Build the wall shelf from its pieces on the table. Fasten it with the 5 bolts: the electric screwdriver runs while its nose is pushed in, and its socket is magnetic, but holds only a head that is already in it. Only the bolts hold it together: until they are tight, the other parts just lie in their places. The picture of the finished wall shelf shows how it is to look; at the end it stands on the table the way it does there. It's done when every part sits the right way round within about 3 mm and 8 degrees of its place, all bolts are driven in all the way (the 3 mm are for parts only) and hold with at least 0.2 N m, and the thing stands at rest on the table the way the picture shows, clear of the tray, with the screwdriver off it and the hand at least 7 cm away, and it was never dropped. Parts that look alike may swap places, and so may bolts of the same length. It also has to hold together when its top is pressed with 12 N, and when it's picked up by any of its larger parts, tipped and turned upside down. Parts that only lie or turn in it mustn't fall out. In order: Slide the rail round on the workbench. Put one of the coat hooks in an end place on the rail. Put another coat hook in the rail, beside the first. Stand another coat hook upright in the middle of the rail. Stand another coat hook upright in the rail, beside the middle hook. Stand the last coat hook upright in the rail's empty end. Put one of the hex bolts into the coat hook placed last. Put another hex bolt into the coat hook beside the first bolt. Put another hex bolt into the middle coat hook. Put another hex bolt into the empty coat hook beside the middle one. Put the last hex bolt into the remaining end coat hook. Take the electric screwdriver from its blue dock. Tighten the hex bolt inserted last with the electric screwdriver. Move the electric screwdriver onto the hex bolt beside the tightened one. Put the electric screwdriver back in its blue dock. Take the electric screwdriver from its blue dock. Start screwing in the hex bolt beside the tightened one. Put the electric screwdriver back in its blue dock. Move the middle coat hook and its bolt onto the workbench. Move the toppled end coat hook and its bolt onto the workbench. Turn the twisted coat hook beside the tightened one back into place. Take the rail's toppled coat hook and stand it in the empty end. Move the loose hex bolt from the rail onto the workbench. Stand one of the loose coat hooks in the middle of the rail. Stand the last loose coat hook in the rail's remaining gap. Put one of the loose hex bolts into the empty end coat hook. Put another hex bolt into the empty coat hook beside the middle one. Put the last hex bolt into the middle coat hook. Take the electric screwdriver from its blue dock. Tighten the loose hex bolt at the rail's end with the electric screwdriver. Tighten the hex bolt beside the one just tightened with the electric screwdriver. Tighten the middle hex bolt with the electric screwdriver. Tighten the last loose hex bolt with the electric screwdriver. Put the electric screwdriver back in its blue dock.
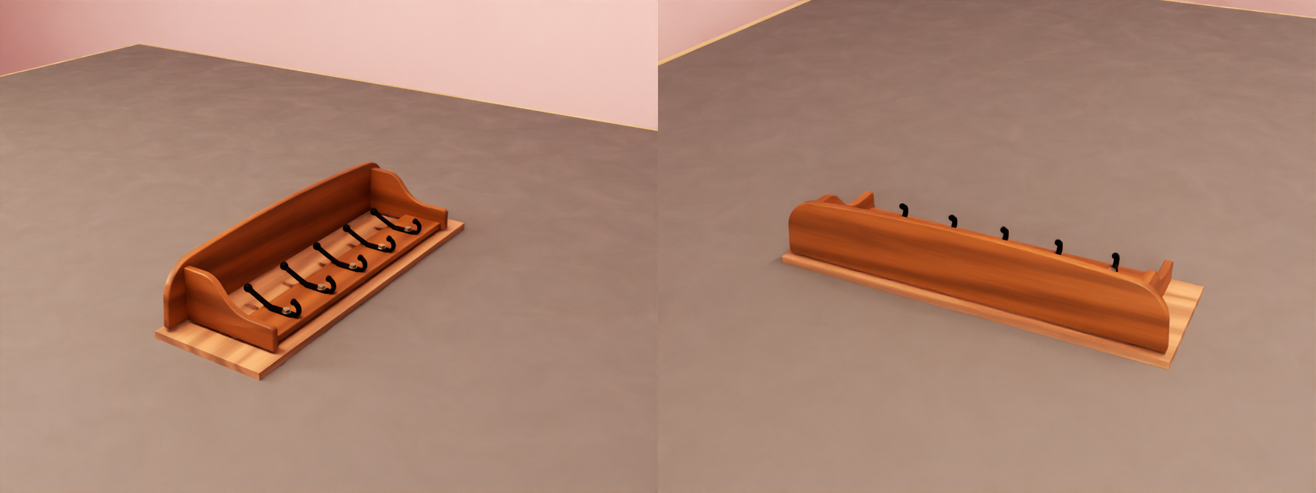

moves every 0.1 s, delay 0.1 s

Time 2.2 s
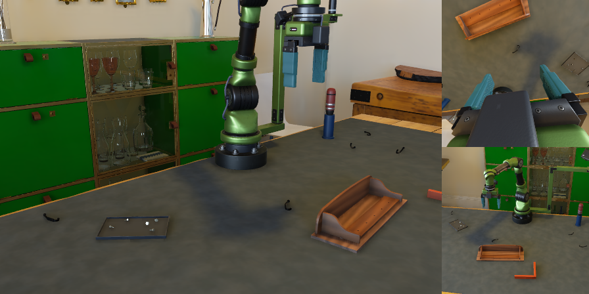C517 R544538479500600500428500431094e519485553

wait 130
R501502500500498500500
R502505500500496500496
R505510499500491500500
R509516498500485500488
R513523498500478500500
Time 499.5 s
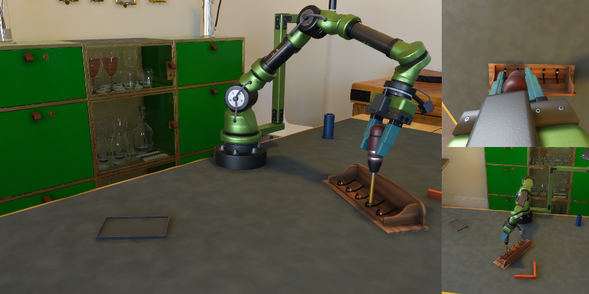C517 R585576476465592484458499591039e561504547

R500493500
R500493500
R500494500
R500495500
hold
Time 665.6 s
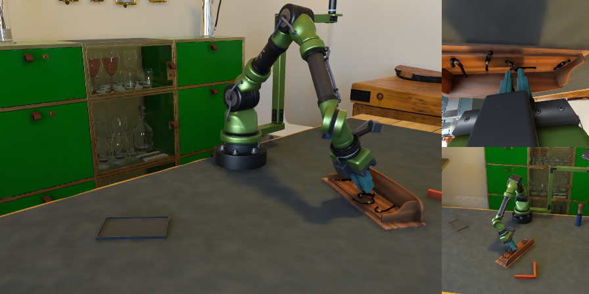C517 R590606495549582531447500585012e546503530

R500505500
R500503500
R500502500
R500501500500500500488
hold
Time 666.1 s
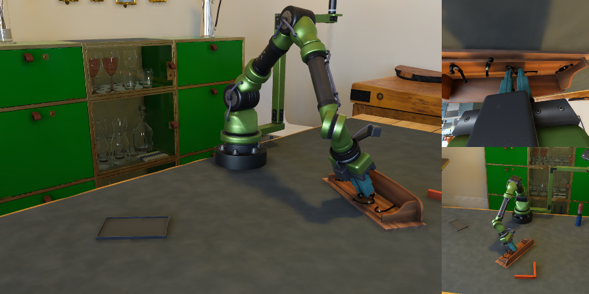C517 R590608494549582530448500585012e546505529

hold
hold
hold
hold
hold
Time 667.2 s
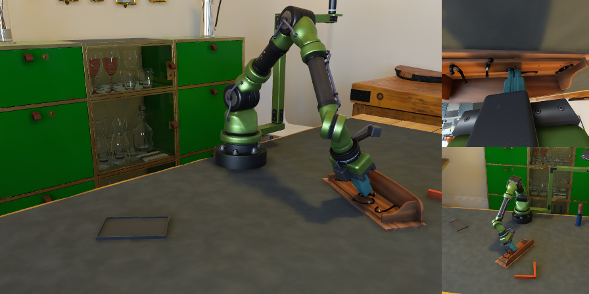C517 R590608495549582530448500585001e546505528

hold
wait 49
R500499500
R500497500
R500495500
R499494500
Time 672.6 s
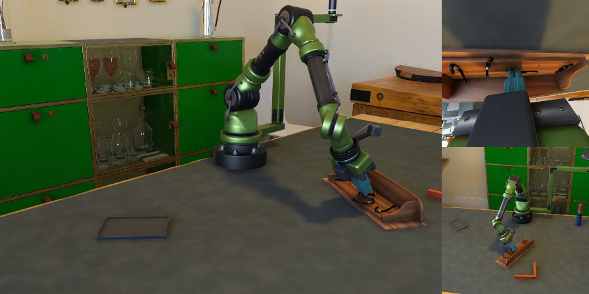C517 R590608494549582530448500585001e545504528

R497493499
R493492498501499500500
R487492495501498499500
R481493491501497499500
R473496488501496499500
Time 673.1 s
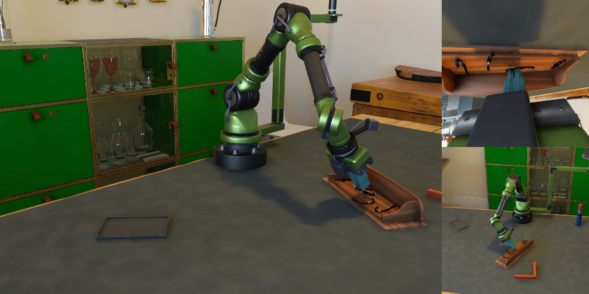C517 R586604493549581532447499585001e542502529

R465499487501495498500
R460501484502494497500
R456503481502494497500
R454504481502494498500
R454503481502493498500
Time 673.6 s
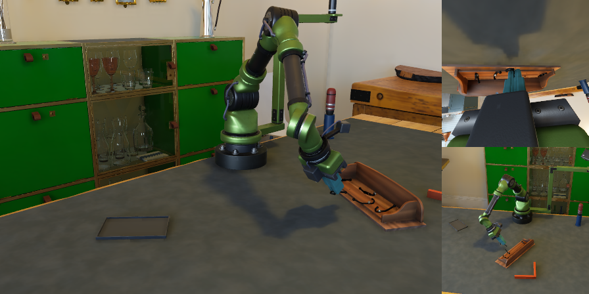C517 R567603485549578538439500579001e534506520

R454503481502493498500
R454503482502494498500
R454503481502494498500
R454503481502494498500
R456504482502494498500
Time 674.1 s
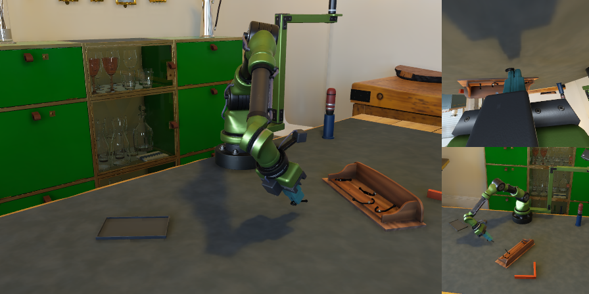C517 R541605474547574547429499571001e521515508

R460506483502494498500
R468507486501495498500
R475508490501497499500
R482508493501498500500
R489507496500498500500
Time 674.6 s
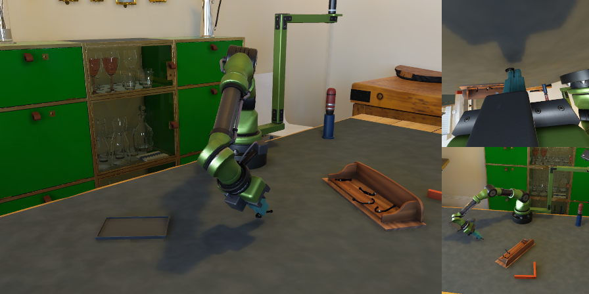C517 R521608465545571554423500564001e509528500

R495506498500499500500
R499504499
hold
hold
R500500500
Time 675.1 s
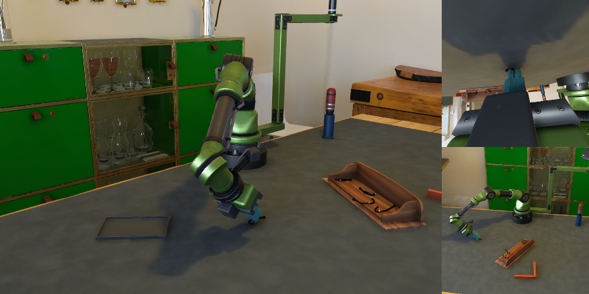C517 R518610464544571555422500562001e507532499

hold
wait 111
R500502500
R500504500
hold
R499501501
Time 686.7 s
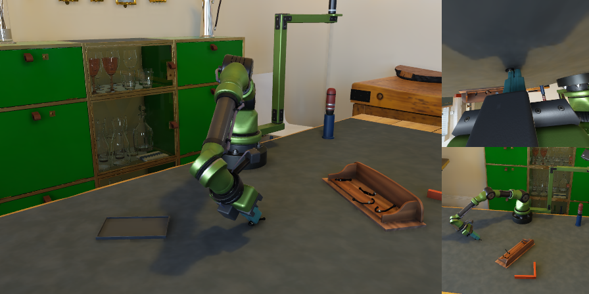C517 R518611464544571555422499562001e507533498

R498501502
R497501502
R497501503500500500500
R496501503
R496501503
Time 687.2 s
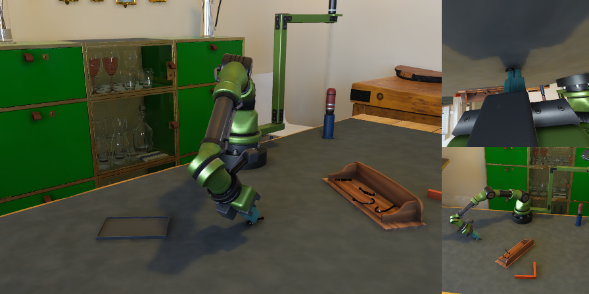C517 R517611464544571555422500563001e507532499

R495501504
R495501504
R495500504
R495500504
R495500504
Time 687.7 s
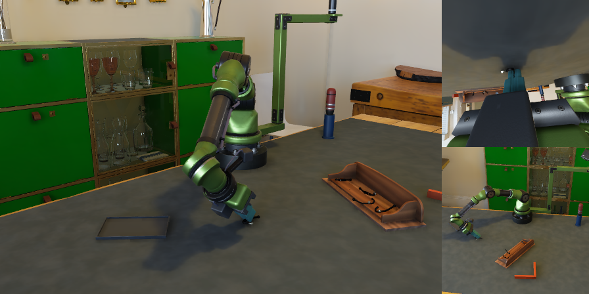C517 R514611466544571555422500563001e506531499

R495499505
R495497505
R496497503
hold
hold
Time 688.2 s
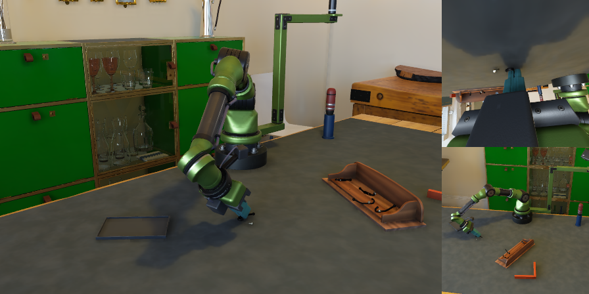C517 R512611468544571555422500562001e505529500

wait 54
R500499500
R501498500
R503497499500499500500
R507495499500498500500
R514494498500496500500
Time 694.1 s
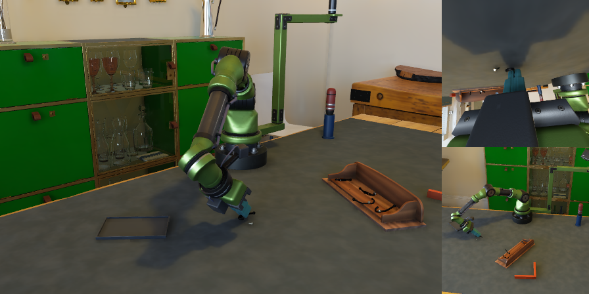C517 R512610468544571555422500562001e505528500

R521494497500494500500
R529495496500491500500
R535496495500489500500
R539499494500488500500
R539501494500488500500
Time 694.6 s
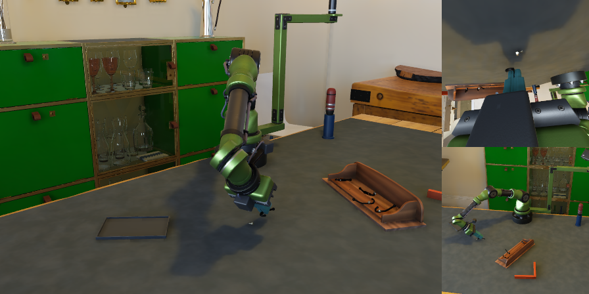C517 R526607467535571561414500550001e513529500

R534503495500489500500
R528505496500491500500
R520506497500494500500
R513506498500497499500
R506505498500499499500
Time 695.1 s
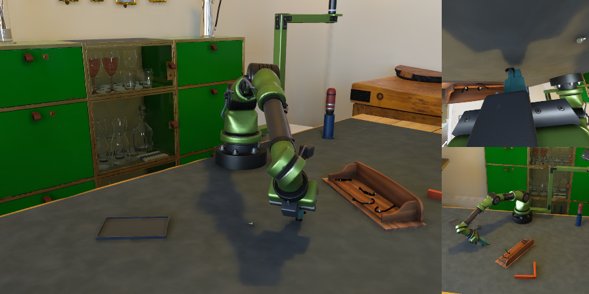C517 R543609464523571567406499533001e523538497

R502504499
R501503500
hold
hold
hold
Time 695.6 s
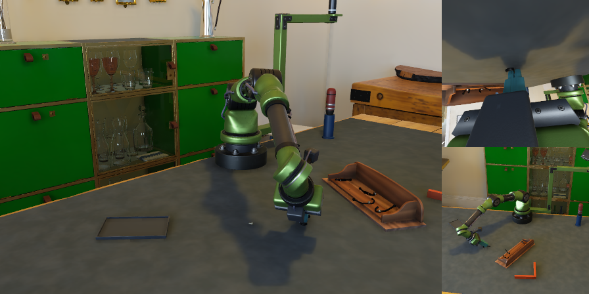C517 R545611464523571567405500532001e524540497

hold
hold
hold
R500502500
R500503500500499500521
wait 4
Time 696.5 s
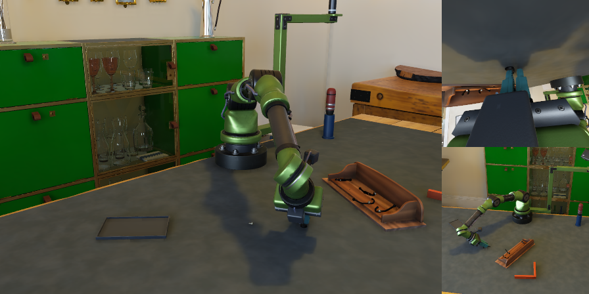C517 R545611464522571567405500532016e524541497

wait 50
R500499500
R500497500
R500494501500501500500
R502491503500502501500
R506489508499505501500
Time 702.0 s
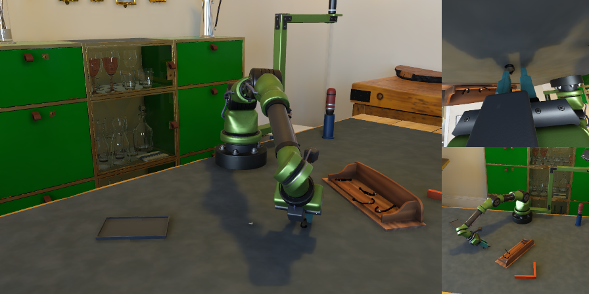C517 R545610464523571567405500532022e524539497

R511488514499507501503
R515488520499510501500
R518490526498514501497
R523492532497517501500
R527493536497519502492
